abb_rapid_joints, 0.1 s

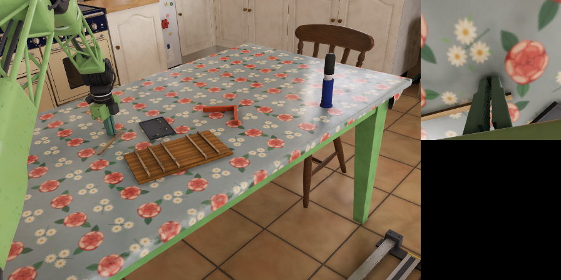R joints -8 58 80 0 41 -66, 1002 138 -4, 0 0 -100, 96 -27 0, 6. Torso joints 609. Base. Camera -150 -360 633, 86 10 -50, 8 -99 -7
MoveAbsJ [-8.4,58.4,80.1,0.2,41.4,-66.0], vmax, fine, tool0;
g_MoveTo 5.6;
Set_torso [609.0];
Set_base [0.0,0.0,0.0];

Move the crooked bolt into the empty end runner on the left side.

MoveAbsJ [-8.4,58.4,80.1,0.2,41.5,-66.0], vmax, fine, tool0;
g_MoveTo 43.2;
